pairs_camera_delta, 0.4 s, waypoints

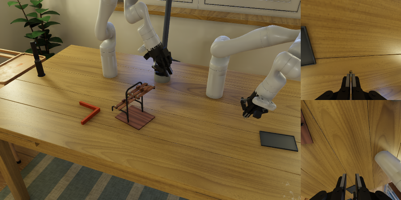R 84 -140 1277, 47 78 41, 59 -62 52, 18. L 434 59 1176, -19 59 78, -93 -37 5, 2. Camera 814, -1 -82 -57

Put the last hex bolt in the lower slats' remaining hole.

R: position x=+81 y=+15 z=-21 rotation rx=-0.3 ry=+6.2 rz=-9.7 | L: position x=-33 y=-18 z=+8 rotation rx=-0.1 ry=+13.7 rz=+28.4 grip=-1
